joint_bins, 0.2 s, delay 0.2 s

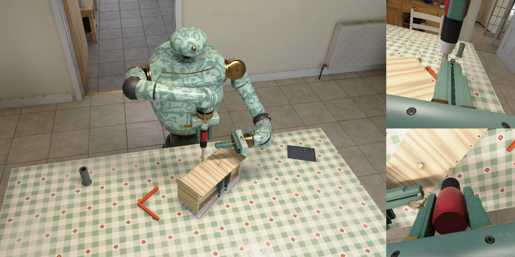R joints 126 9 -100 84 -97 106 38, 476 4 335, 1 0 -100, 1 -100 0, 36. L joints 34 28 -18 105 -93 82 -82, 468 72 267, 0 -100 -6, -100 0 0, 2. Torso joints 287. Base. Camera 1487 -243 1318, -73 14 -67, 18 98 1

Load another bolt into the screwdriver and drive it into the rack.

128 128 128 128 128 128 128 0 128 128 128 128 128 128 128 1 128 128 128 128
